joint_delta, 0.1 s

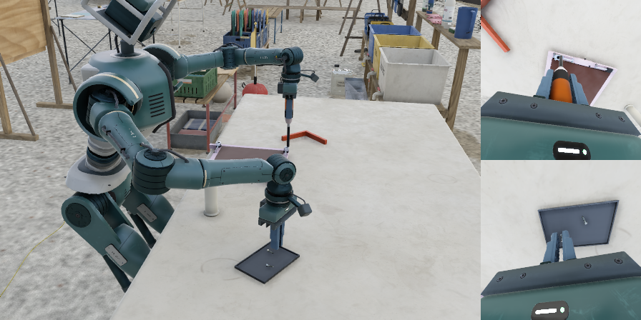R joints 75 51 -84 83 -99 83 -123, 516 -317 43, 0 1 -100, -43 -90 -1, 8. L joints 89 55 -80 91 -91 99 37, 497 313 181, 0 0 -100, 1 -100 0, 30. Torso joints 327. Base. Camera 586 -1358 738, -14 90 -41, 99 16 1

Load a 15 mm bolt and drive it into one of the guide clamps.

R500500500500500500500501 L499501499503499501502470 B500500500
